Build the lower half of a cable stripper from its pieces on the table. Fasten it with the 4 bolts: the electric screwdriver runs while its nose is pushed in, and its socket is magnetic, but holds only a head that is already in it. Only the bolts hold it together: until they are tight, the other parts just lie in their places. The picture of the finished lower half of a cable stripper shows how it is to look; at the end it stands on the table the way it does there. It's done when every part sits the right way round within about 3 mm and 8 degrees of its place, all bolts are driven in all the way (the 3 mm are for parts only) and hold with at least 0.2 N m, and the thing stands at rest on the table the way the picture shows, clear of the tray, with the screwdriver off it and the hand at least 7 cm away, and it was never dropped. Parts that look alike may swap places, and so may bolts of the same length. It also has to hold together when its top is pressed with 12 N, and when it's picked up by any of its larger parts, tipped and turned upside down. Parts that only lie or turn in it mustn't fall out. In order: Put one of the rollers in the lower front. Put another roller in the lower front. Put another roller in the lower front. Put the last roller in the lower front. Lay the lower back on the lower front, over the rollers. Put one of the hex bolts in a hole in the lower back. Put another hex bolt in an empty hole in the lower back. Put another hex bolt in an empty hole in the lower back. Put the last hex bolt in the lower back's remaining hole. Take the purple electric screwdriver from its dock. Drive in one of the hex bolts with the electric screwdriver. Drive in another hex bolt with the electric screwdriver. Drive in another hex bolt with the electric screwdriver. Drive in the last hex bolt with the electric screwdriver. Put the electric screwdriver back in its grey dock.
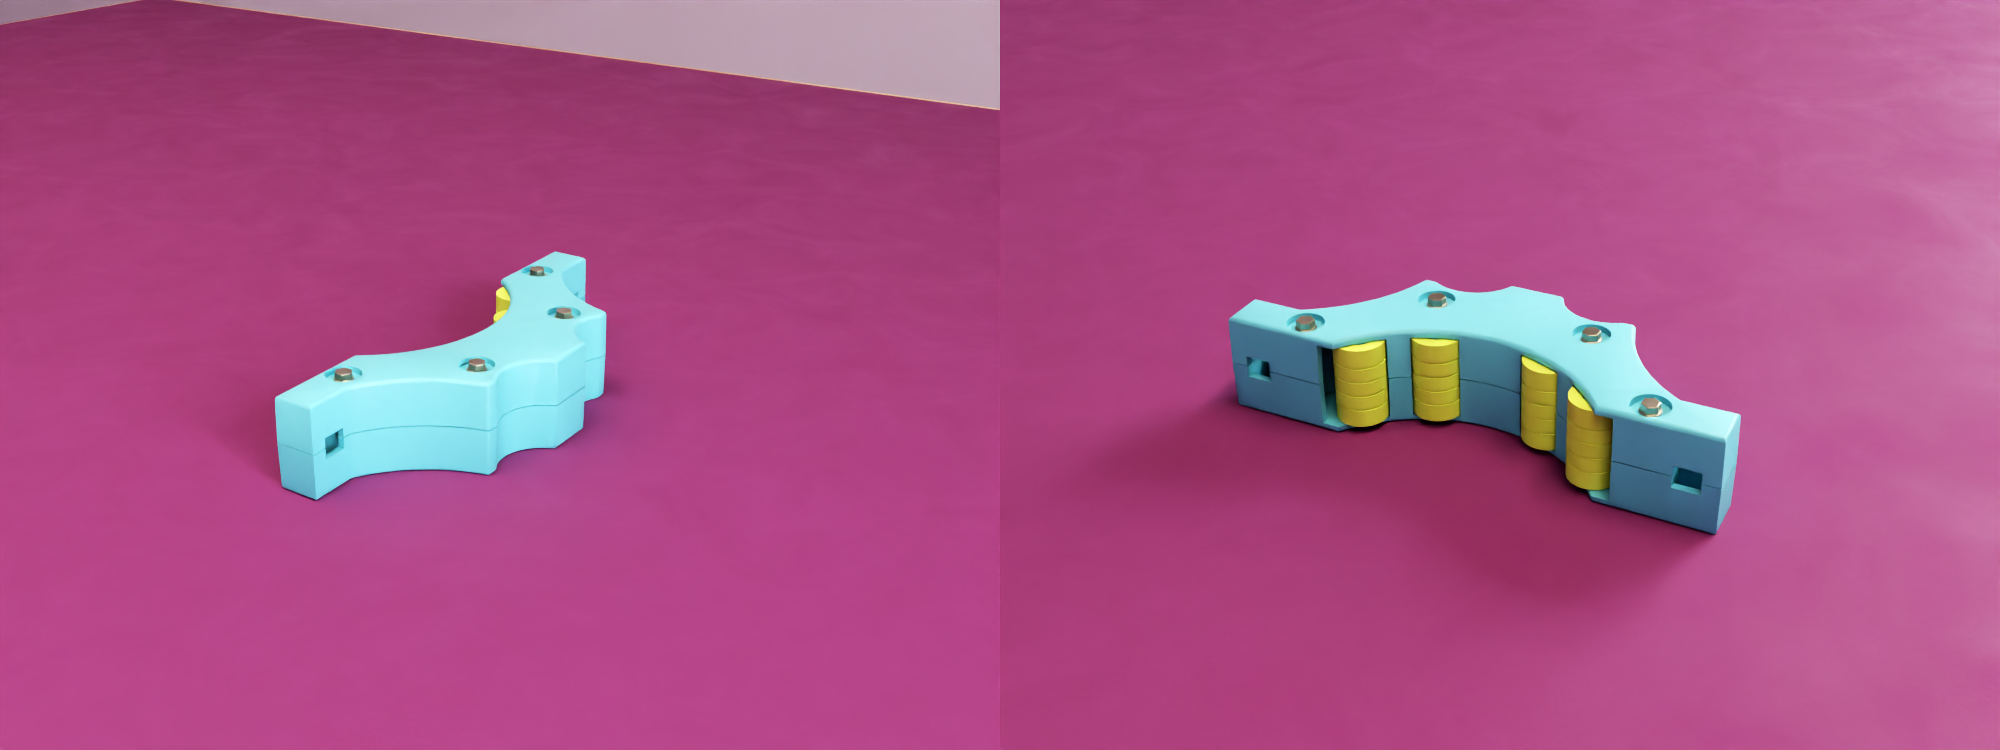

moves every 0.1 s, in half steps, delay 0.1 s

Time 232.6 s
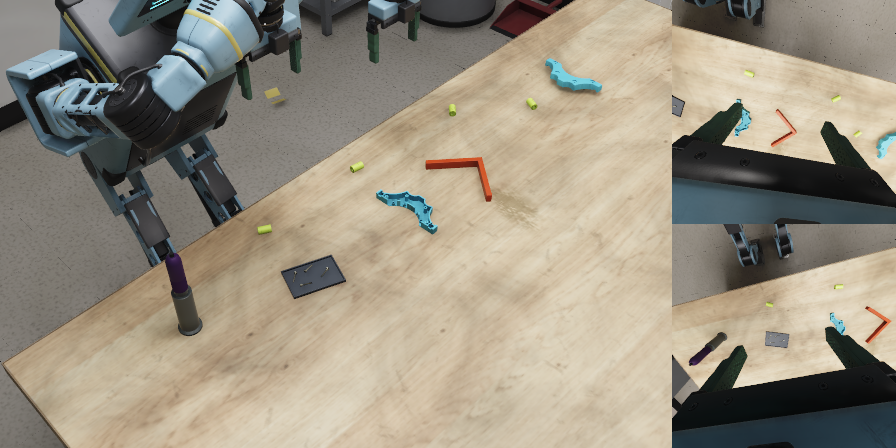C545 R461723570500600500573500568110e413699519 L523745630500600500573500568110e509699706

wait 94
R499500501503500500500
R497502506506502500500
R496502510510504502500e494500494
R494502514514504503500
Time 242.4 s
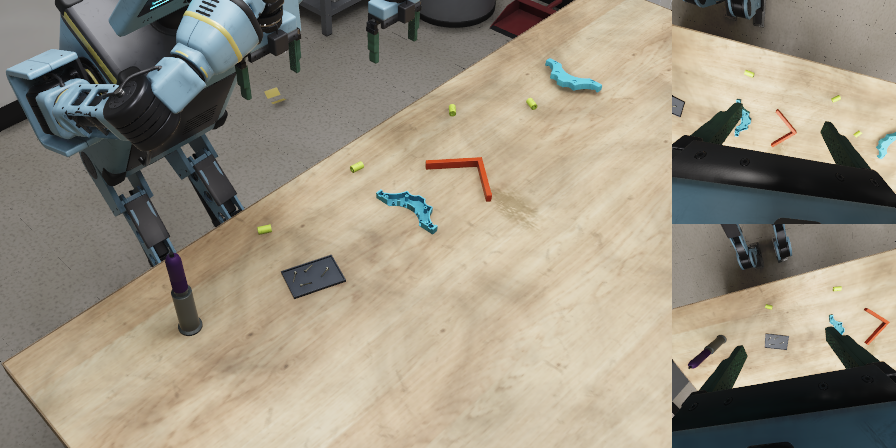C545 R461724571500600503574498567110e413700518 L523745630500600500573500568110e509699706

R493502515517504503500e493504490
R490502518520506503500e490502487
R488500523523508506500e487504484
R487498527528510509500e487508484
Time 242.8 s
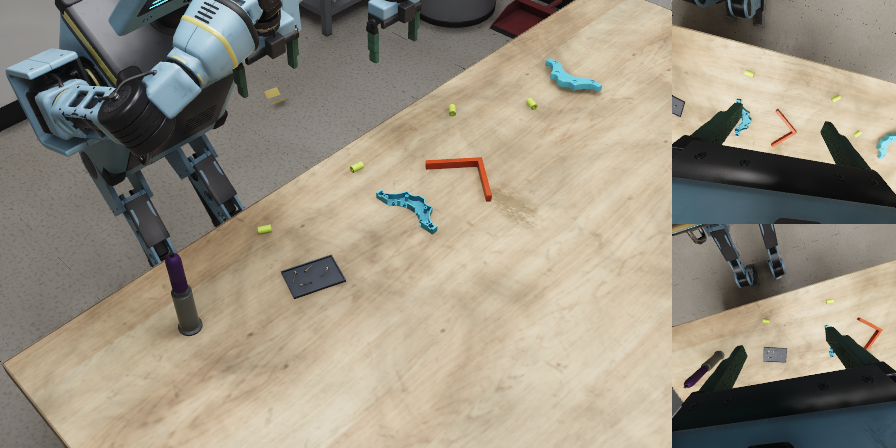C545 R459724575498599516577491564110e411700516 L523745630500600500573500568110e509699706

R486494528532512510500e483510480
R484486530535514510500e480510480
R483480534538516510500e479510479
R484476535541520513500e479512476
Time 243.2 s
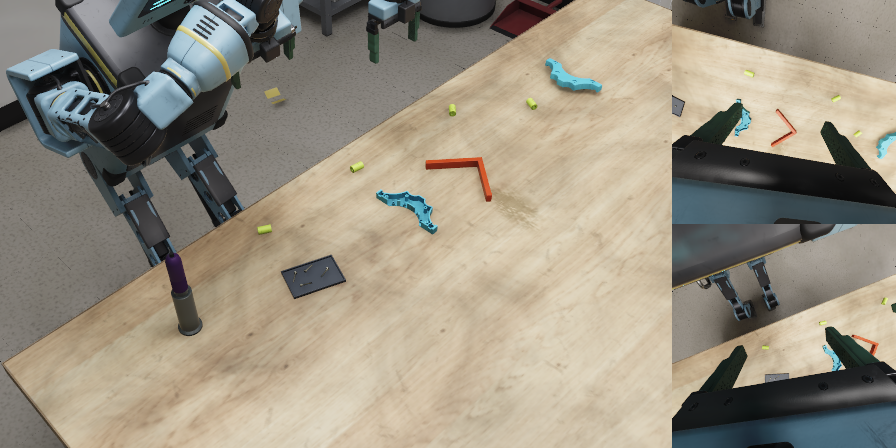C545 R456722582493591541583483552110e407702512 L523746630500600500573500568110e509700706

R486468534545522517500e475512474
R486462531546524522500e473514473
R488452528549526525500e472518474
R493442524553528526500e468516473
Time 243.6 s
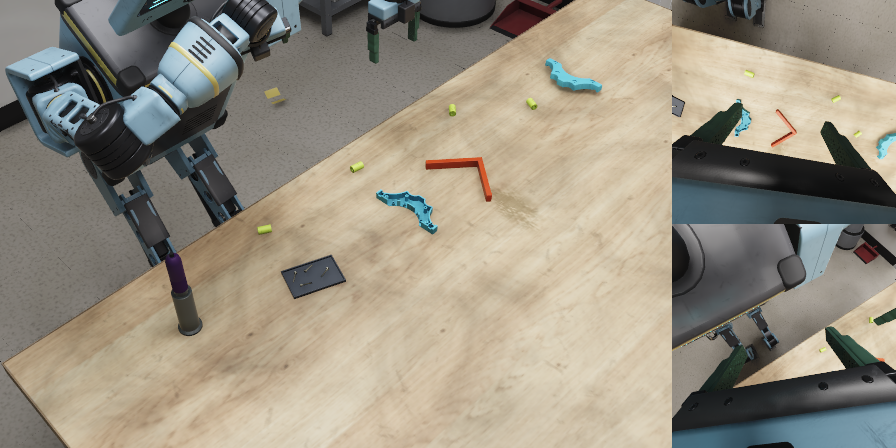C545 R452712590492567573595482527110e400705506 L523745630500600500573500568110e509699706

R498436516555530530500e466520471
R504426504556532535500e465518473
R513426493559534540500e462522473
R521420482559536543500e461522474
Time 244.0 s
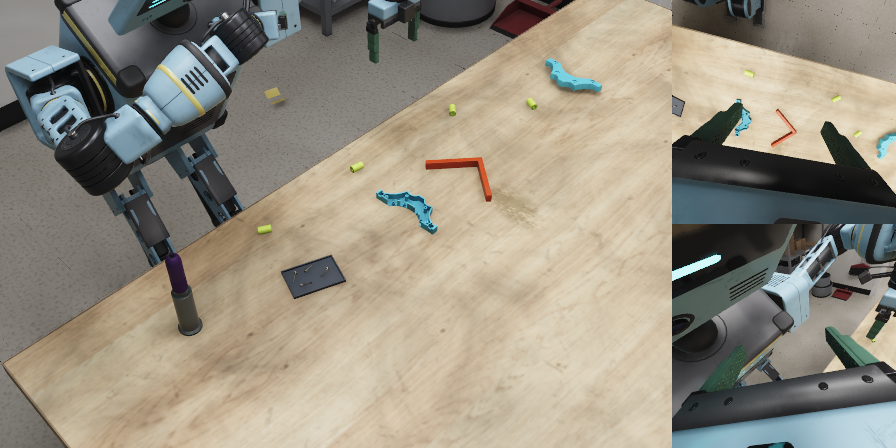C545 R453697591501529596600503498110e392709500 L523746630500600500573500568110e509699706

R529420469560536547500e459520476
R537424458562536549500e459518478
R544430454560536550500e461512483
R546440458555534550500
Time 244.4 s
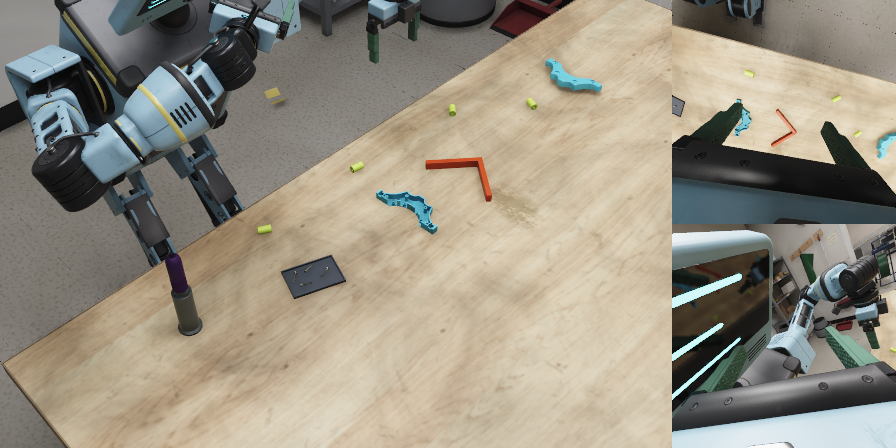C545 R460682584521493597591538483110e386711496 L523746630500600500573500568110e509699706

R543450469548532549500e473494493
R541462479542530546500
R541474488536528546500
R538486493532528544500
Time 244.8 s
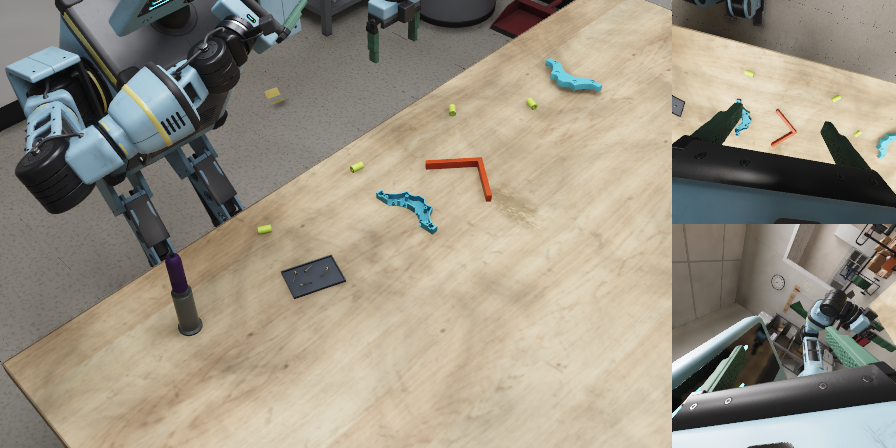C545 R471672578553474581562577485110e379710494 L523745630500600500573500568110e509700706

R534496495529528544500
R531508492528530546500
R528520486526532544500
R526530475526534544500e487474507
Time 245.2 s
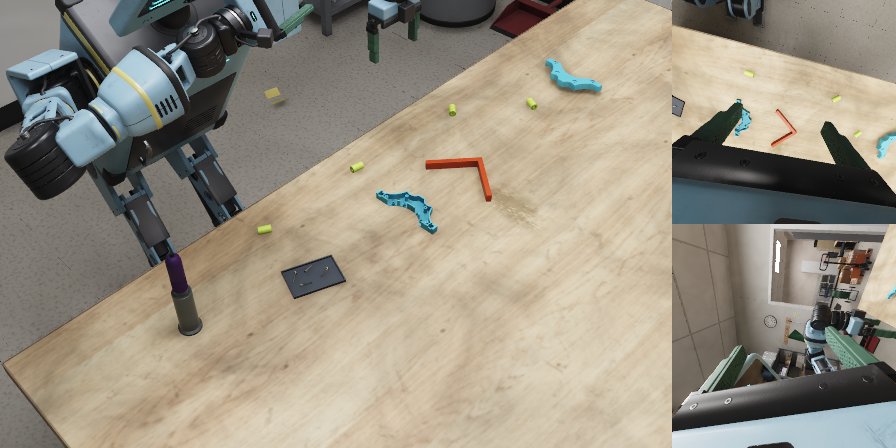C545 R477672576574479564533594492110e377704495 L523745630500600500573500568110e509700706

R527536454528538546500e484480504
R528538422531544546500
R528540386536552543500e476494496
R524540350542558540500
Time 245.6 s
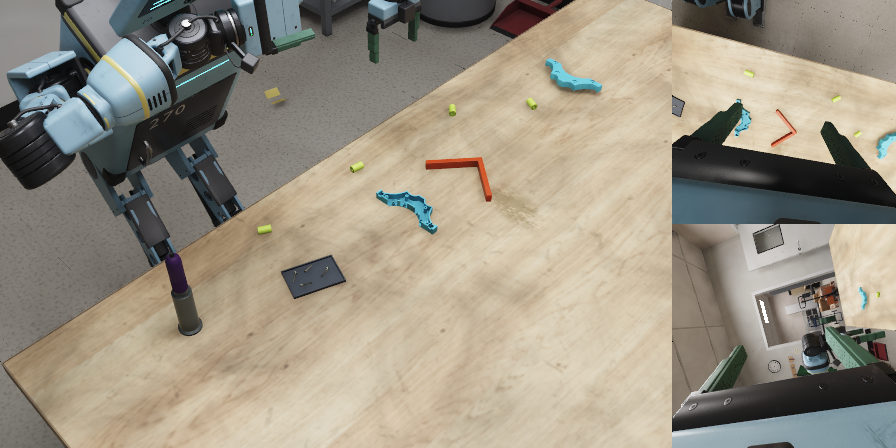C545 R483680563594497535500599510110e374700496 L523745630500600500573500568110e509700706

R515546318549564539500e469516488
R498554298553568537500
R475564292555570536500
R453572300556568535500e462526487
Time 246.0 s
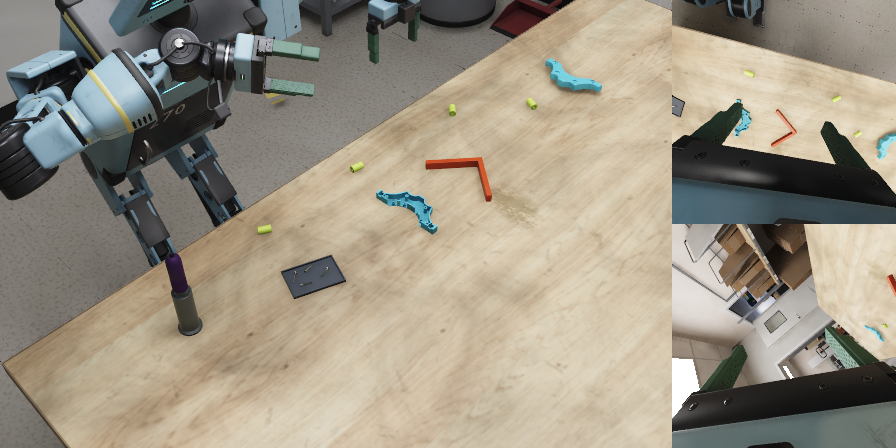C545 R484691523597521490487585551110e367703494 L523746630500600500573500568110e509700706

R434580318555566533500
R420586338553564532500
R407586362551562532500
R397584383548558529500
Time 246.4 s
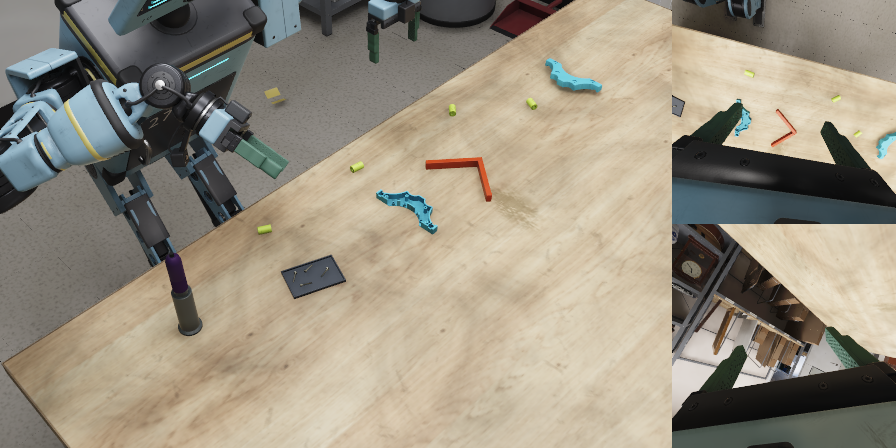C545 R469709485576554463503554584110e358708491 L523746630500600500573500568110e509699706

R392580404546554527500e468526495
R390576423544552527500
R393568440541548527500
R394558455538544524500
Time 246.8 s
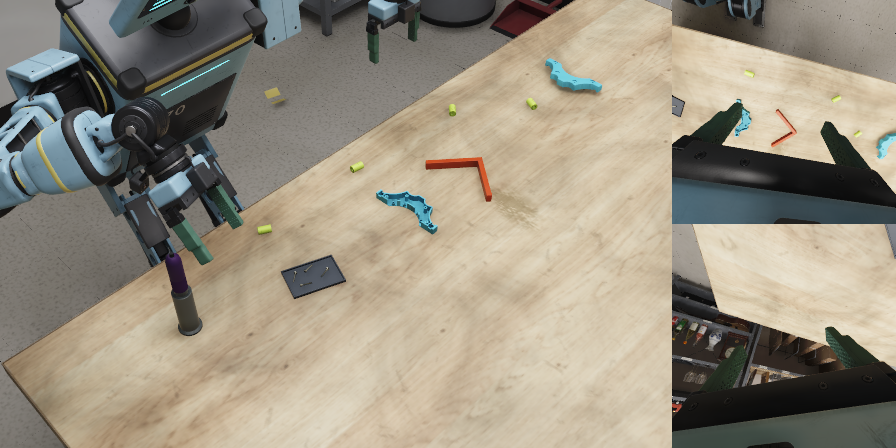C545 R442728464542583463534524591110e348714490 L523745630500600500573500568110e509700706

R398554468537540523500
R405546478535536522500
R415540485531532520500
R424532491527528519500
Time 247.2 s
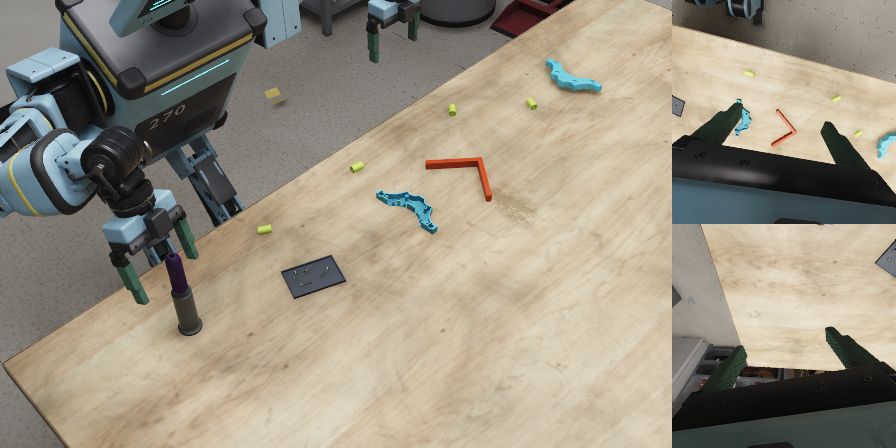C545 R423738459522595476553509584110e343717491 L523745630500600500573500568110e509700706

R429526496525524517500
R438520499522520514500
R446518499518518513500
R455514502514514511500
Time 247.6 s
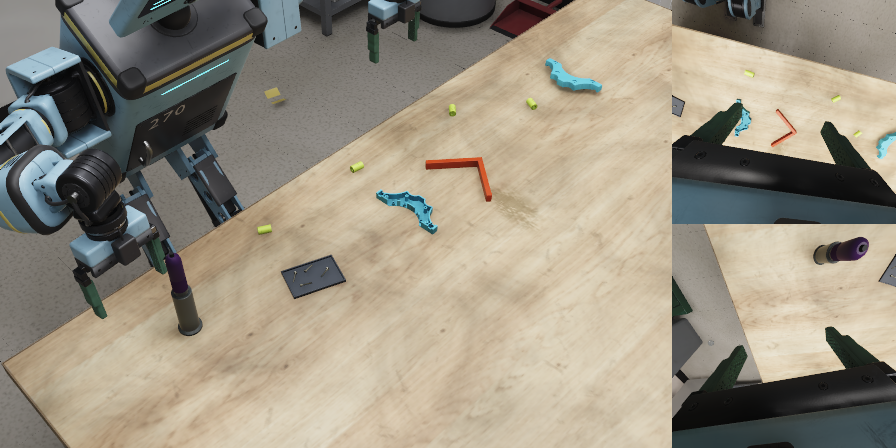C545 R407744459506600492568502573110e338719491 L523745630500600500573500568110e509700706

R465510504513512510500
R475506503510510507500
R483504503507506504500
R490502501
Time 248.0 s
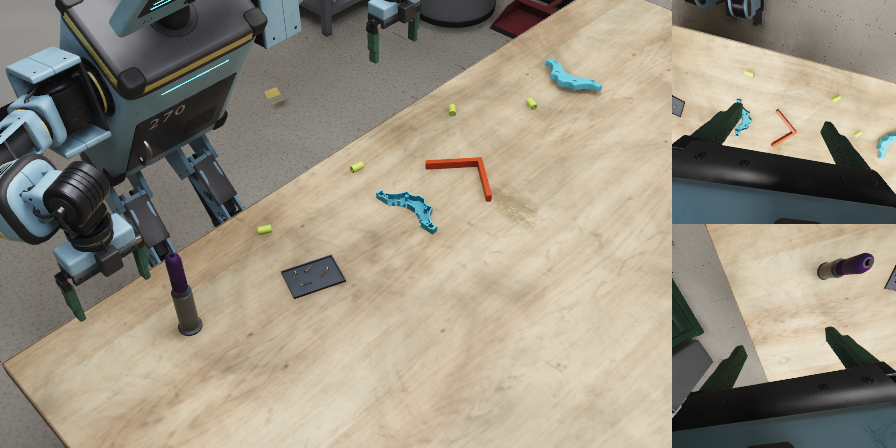C545 R401745459501600499573500569110e337720491 L523745630500600500573500568110e509700706

hold
hold
hold
hold
R500500500
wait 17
R501510501
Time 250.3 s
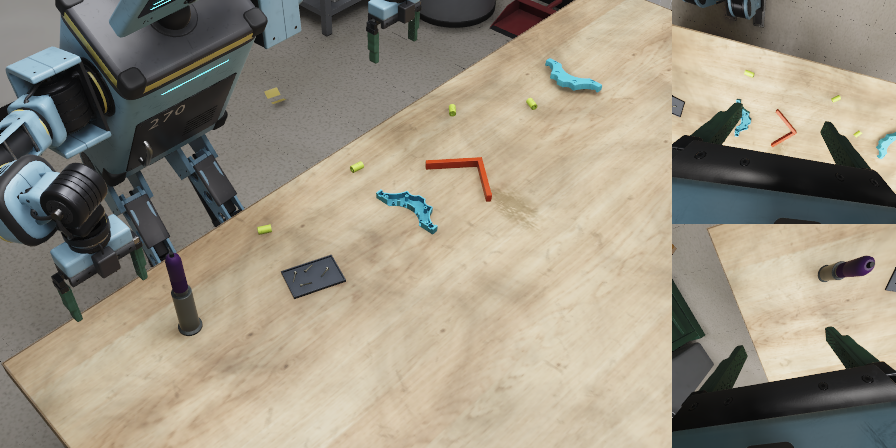C545 R400745459500600500573500568110e336720491 L523745630500600500573500568110e509700706

R503524500
R500544500e489508503
R499562499 Le500498500
R496578499e482526501
